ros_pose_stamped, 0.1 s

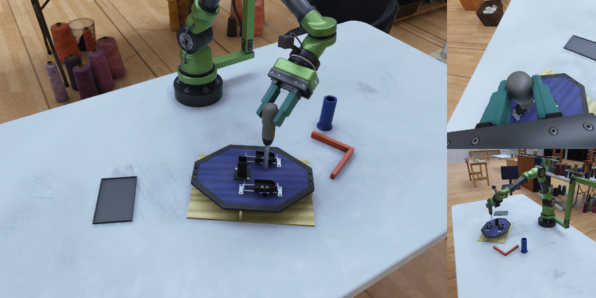R 494 -61 257, 28 -77 -58, -94 -33 -1, 34. Camera 1015 -469 768, -64 36 -68, 49 87 -1
pose: {position: {x: 0.4939, y: -0.0611, z: 0.2572}, orientation: {x: 0.724, y: -0.513, z: 0.378, w: 0.263}}
gripper: {position: 0.0340}

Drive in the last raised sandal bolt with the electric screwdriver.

pose: {position: {x: 0.4591, y: -0.0334, z: 0.2592}, orientation: {x: 0.724, y: -0.514, z: 0.378, w: 0.263}}
gripper: {position: 0.0000}
